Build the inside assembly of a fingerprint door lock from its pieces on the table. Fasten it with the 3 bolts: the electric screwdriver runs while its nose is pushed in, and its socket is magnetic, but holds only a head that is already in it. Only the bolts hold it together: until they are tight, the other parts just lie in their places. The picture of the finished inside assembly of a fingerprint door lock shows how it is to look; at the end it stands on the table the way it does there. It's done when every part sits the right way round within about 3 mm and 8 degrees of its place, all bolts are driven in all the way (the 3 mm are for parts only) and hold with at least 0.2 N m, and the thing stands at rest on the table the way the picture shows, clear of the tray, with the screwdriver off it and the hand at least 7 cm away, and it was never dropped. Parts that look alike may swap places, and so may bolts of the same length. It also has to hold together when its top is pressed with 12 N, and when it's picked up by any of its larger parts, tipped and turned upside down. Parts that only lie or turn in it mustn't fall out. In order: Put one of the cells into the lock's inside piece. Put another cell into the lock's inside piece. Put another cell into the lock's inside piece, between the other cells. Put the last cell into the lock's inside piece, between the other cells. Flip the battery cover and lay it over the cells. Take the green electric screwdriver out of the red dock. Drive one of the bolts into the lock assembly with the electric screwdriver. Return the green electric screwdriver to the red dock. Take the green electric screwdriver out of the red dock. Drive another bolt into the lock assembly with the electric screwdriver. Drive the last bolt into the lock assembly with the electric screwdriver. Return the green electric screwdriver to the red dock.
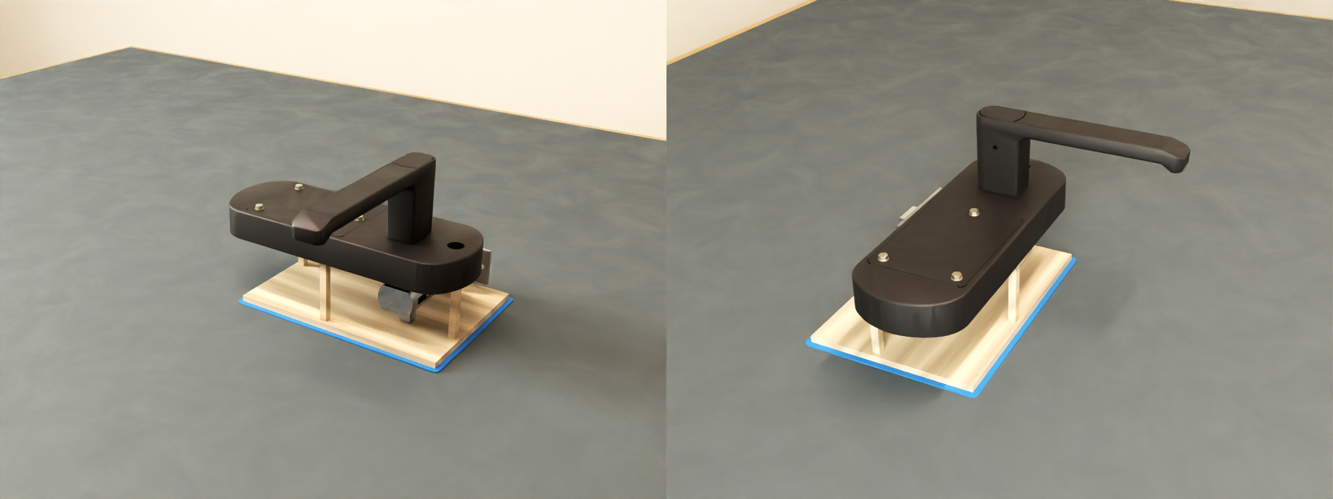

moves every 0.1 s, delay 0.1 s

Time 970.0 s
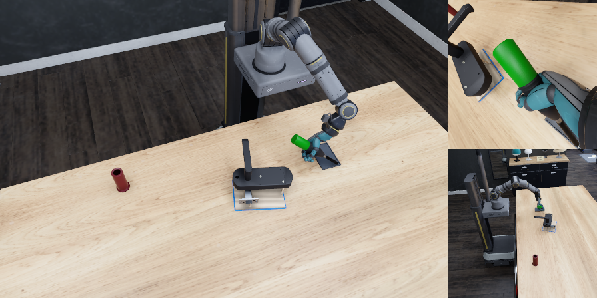C552 R580741428473540412448571548000t513542600i519548602m504533601e560658498

R500500500488492497500
R498505501492495493500
R495510501495498490500
R494512501497499488500
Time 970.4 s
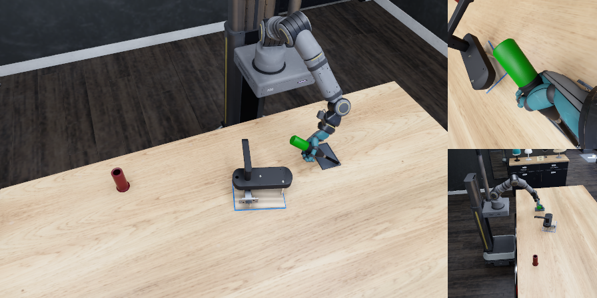C552 R580741428483528405448579533000t513542600i519548602m504533601e560654500

R495512501498500489500
R496509501499500491500
R498506501500500494500
hold
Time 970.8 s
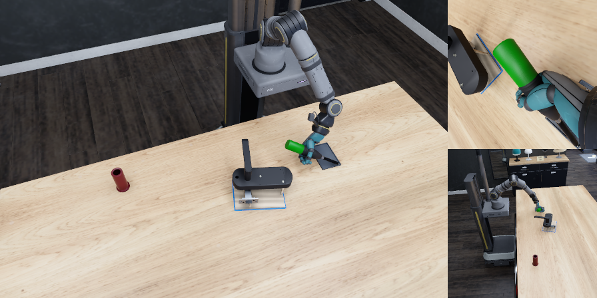C552 R578745428487527405459586530000t513542600i519548602m504533601e557653500

R500499500
R501496500501501502500
R501492500501501506500
R502488501501500509500
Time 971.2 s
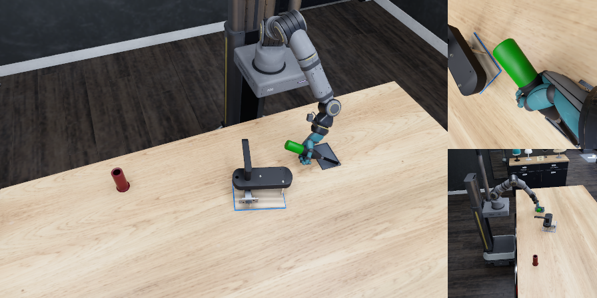C552 R578744428487528405459586530000t513542600i519548602m504533601e556653500

R503484501502500510500
R503481501502500511500
R504479501502501511500
R503480504502500509500
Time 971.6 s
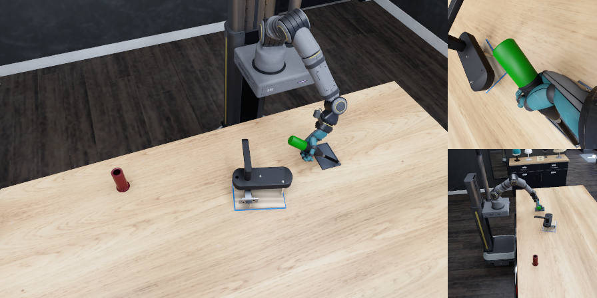C552 R579739428484527405449580532000t513542600i519548602m504533601e559652501

R501482509501500506500
R499486514501500504500
R497491516
R497494513
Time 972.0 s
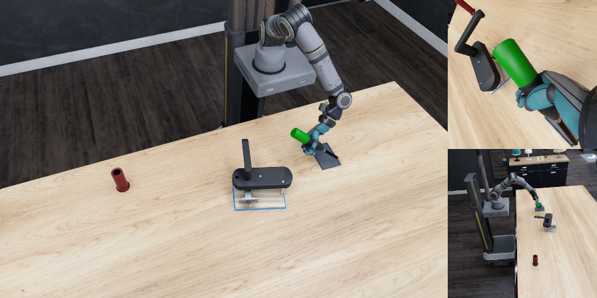C552 R580734432482527405443576532000t513542600i519548602m504533600e560650503

hold
R499498503
hold
hold
hold
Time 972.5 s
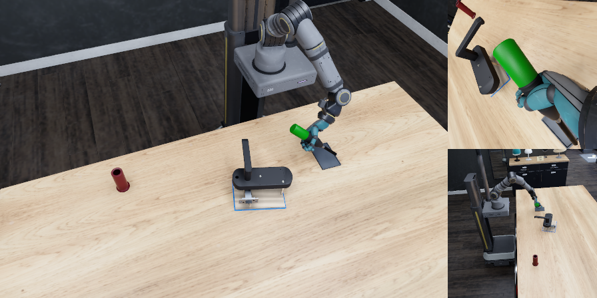C552 R579733434482527405443575532000t513542600i519548602m504533601e560648505

hold
hold
hold
hold
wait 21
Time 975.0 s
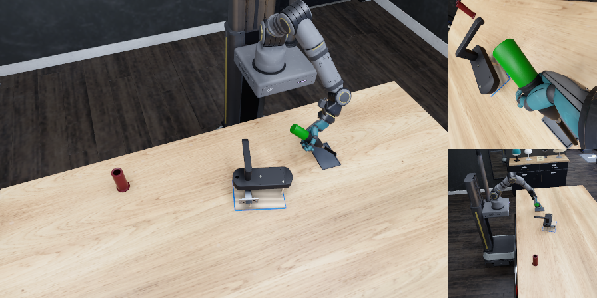C552 R579733434482527405443575532000t513542600i519548602m504533601e560648505

hold
hold
hold
hold
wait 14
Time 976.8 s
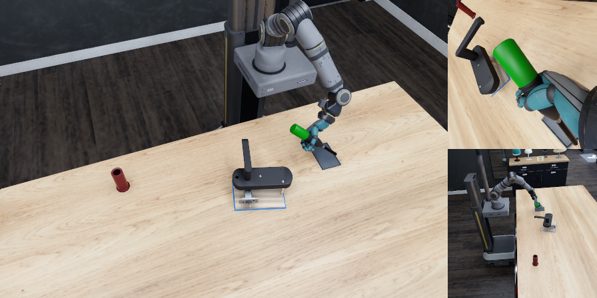C552 R579733434482527405443575532000t513542600i519548602m504533601e560648505

hold
hold
hold
hold
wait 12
